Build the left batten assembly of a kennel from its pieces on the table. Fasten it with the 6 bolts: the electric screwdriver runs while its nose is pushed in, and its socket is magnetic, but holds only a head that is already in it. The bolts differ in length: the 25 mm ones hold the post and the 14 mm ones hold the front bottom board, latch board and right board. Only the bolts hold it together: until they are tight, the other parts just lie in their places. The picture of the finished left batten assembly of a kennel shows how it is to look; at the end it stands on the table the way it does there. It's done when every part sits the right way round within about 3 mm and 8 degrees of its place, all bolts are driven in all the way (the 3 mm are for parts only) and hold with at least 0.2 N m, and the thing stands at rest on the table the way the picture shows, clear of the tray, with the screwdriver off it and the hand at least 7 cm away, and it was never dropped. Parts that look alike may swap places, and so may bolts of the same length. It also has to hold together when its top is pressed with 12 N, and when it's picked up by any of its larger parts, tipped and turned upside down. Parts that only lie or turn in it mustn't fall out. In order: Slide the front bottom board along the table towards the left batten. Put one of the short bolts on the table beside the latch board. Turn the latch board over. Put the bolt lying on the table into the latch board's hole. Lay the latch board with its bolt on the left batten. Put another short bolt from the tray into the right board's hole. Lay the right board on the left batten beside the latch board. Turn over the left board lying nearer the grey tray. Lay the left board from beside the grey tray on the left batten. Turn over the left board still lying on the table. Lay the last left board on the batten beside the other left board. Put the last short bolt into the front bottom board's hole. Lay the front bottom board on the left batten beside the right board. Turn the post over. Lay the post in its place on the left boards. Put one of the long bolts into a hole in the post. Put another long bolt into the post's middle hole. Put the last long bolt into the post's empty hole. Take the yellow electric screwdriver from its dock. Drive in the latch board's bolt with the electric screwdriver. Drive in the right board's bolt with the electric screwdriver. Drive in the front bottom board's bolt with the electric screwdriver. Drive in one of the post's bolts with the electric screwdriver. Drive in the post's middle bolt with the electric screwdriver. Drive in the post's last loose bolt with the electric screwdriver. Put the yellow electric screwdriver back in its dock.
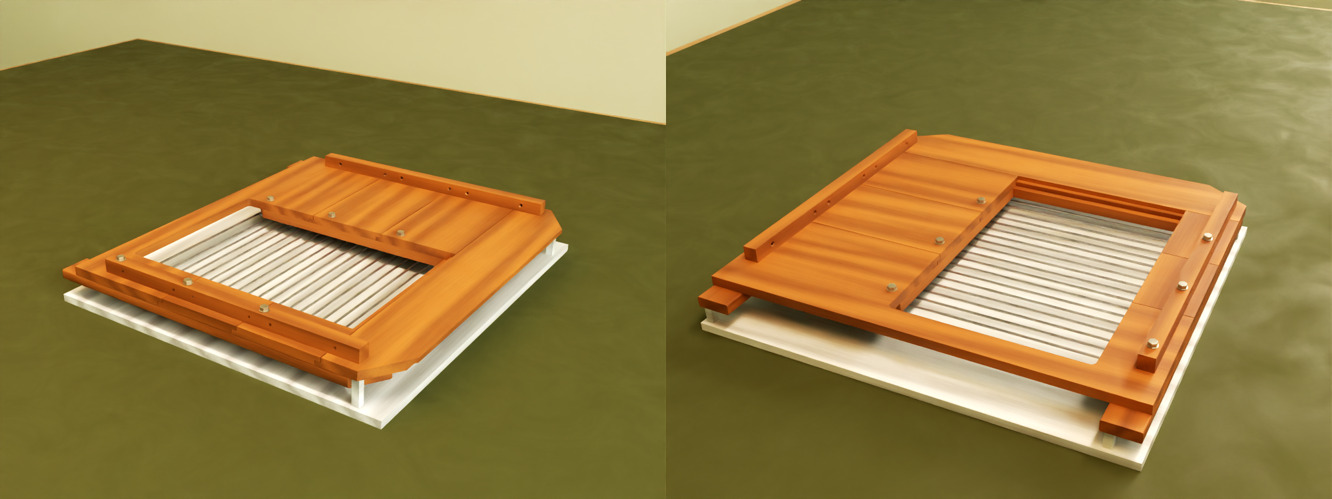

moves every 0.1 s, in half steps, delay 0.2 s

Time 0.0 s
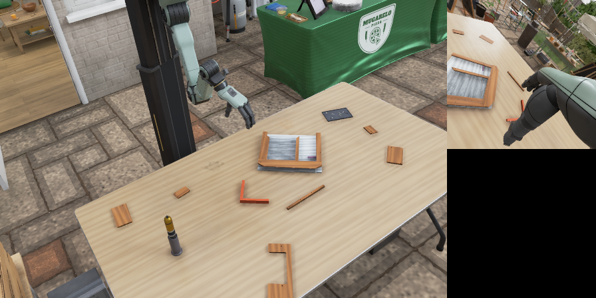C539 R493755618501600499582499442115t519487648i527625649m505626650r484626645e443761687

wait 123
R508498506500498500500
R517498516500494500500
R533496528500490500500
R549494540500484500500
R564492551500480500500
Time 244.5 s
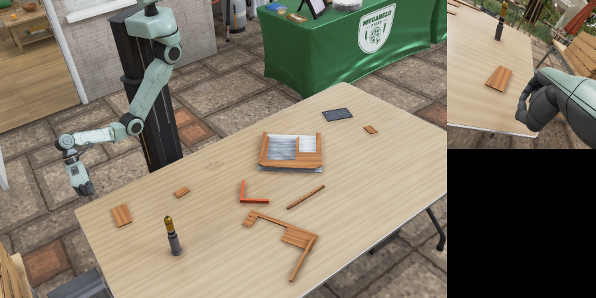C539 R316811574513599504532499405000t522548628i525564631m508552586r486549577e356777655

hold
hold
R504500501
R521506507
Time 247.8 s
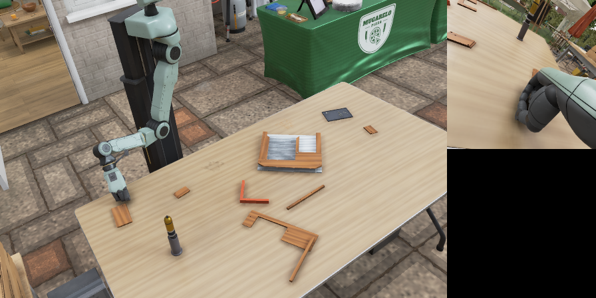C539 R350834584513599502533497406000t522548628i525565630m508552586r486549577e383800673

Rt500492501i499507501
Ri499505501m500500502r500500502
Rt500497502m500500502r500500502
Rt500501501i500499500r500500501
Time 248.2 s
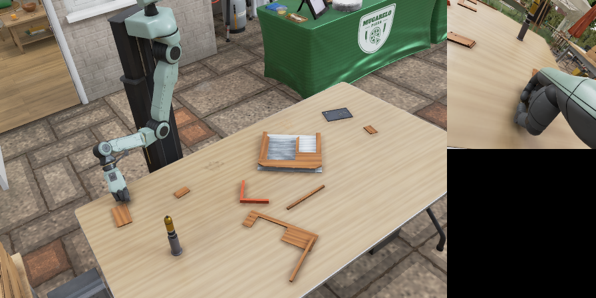C539 R350834584513599502533497406002t522541628i524572630m508552588r486549578e383800673

Rt501506499i501495498m500500498r500500498
Rt501511496i502490496m500499496r500500496
Rt501512495i502490495
Rt499497502i499503502m500501503r500500503
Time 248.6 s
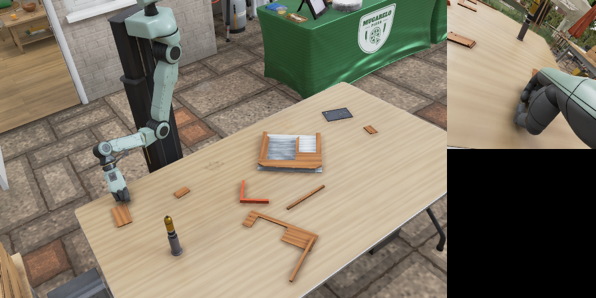C539 R350834584513599502533497406000t523543628i524570629m508552588r486549578e383800673

Rt499493503m500500503
Rt499493503m500501503r500500503
hold
Ri500501501
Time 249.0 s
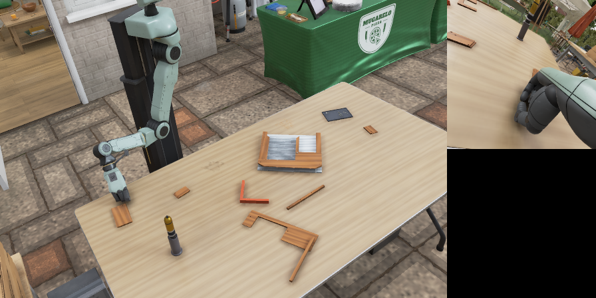C539 R350834584513599502533497406000t522543628i524570630m508552589r486549580e383800673

Rt500498502i500501501
Rt500498502
R500502500
R500502500
R500498500
R498496499t500497502
R491492496501498496500t500498501
R484488494504494491500t500498500
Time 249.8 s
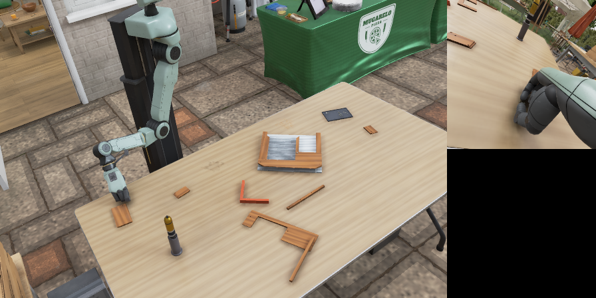C539 R350834584513599502533497406001t522542629i524572631m508552590r486549580e383799673

R474486489504490486500t500501499
R470488488506490484500
R474490489506492486500
R483494492504494491500
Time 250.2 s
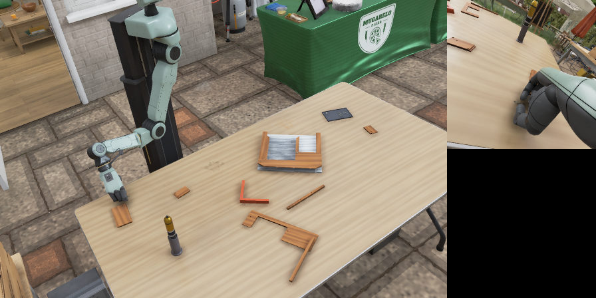C539 R347832582519598505537497407003t522540630i524572631m508552590r486549580e377796668

R493496498501498496500
hold
hold
hold
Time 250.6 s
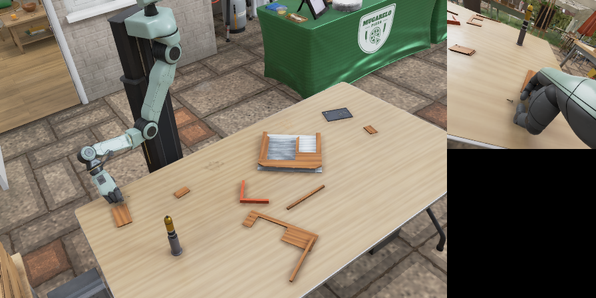C539 R343830581526596509541497409002t522541629i524572631m508552590r486549580e370791663

hold
hold
R500500500
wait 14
R502502501
R509504504
R518506505500502500500
R525508508500504500500
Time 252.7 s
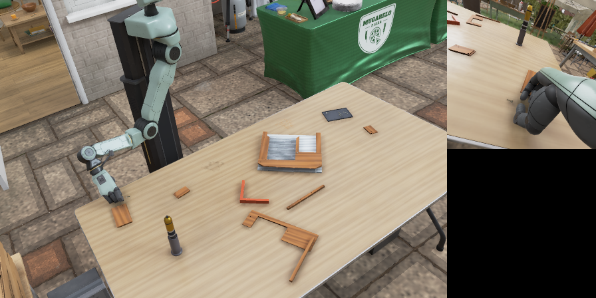C539 R344830581526596508541497409002t522541629i524572631m508552590r486549580e370791663

R523510508
R514512506
R507510502
R502508501
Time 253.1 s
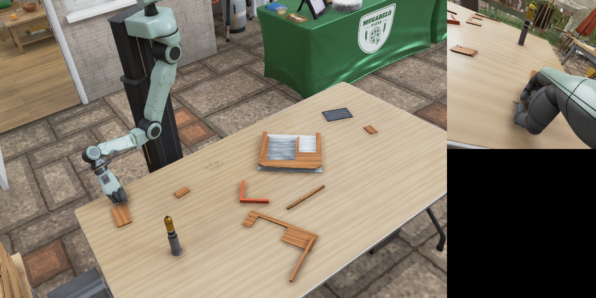C539 R348832582526596508539497408002t522541629i524572631m508552590r486549580e374794666

hold
hold
hold
hold
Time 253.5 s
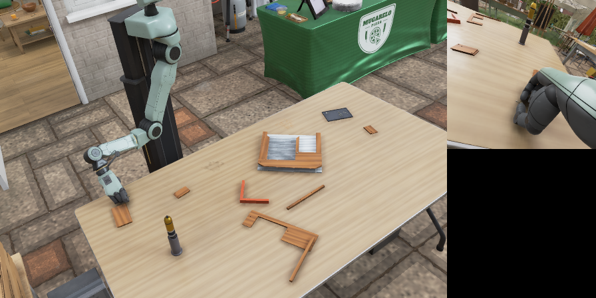C539 R349834583526596508539497408002t522541629i524572631m508552590r486549580e375794667

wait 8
Rt500502500i500498500
Rt500505500i501495500
Ri501495500
Rt500504500i501494500
Rt500504500i500495500
Rt500499499i500499499
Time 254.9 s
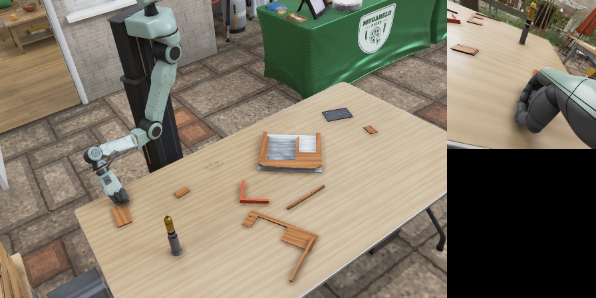C539 R349834583526596508539497408000t522545629i525567631m508552590r486549580e375794667

R500502500t500501498i500498498m500500498r500500498
Rm500499496r500500496
Rt500503499
R500498500i500498499m500500496r500500496
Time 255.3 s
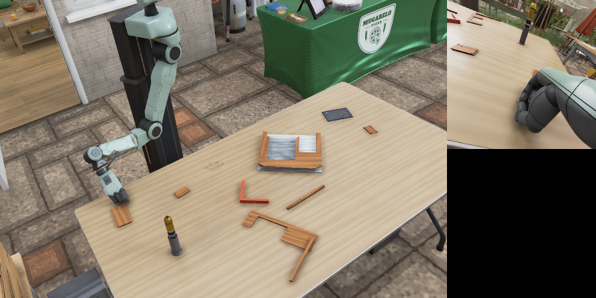C539 R349834583526596508539497408000t522545629i525565631m508552589r486549579e375794667

R500496500m500500497
R500494500m500500497r500501497
Rm500501497
hold
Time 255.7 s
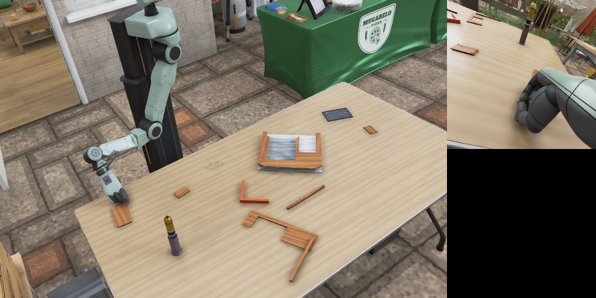C539 R349833583526596508539497408000t522545628i525565631m508552584r486549574e375794667

hold
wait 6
R500494500500502500500
R500488500501502502500
R500482494499502511500
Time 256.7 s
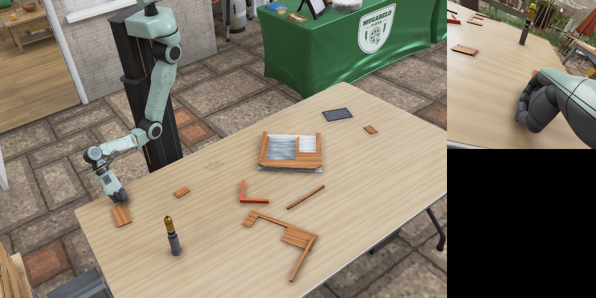C539 R349833583526596508539497408000t522545629i525565631m508553581r486550573e375794667

R498478486498504521500
R498478480498506532500
R499482473497506540500
R498488469496508547500
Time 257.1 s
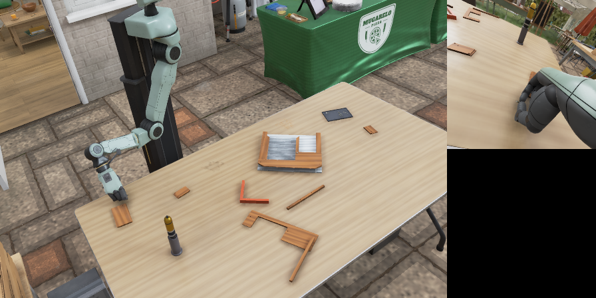C539 R348829581518598507537499407000t522545629i525565631m508553581r486550573e377795667

R495492468499508548500
R495494468499508550500
R497498468499508550500
R498502469500508546500
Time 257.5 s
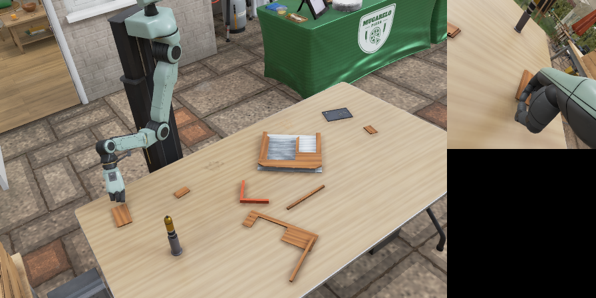C539 R347827575486599505530509405000t522546629i525565631m508553581r486550573e385798666

R497506476502506537500
R498508484501504525500
R500508492499502513500
R501506498
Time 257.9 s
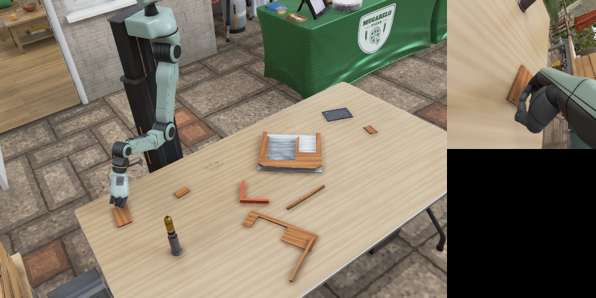C539 R345826569457590507521517404000t522546629i525565631m508553581r486550573e392799666

R500504500
hold
hold
hold
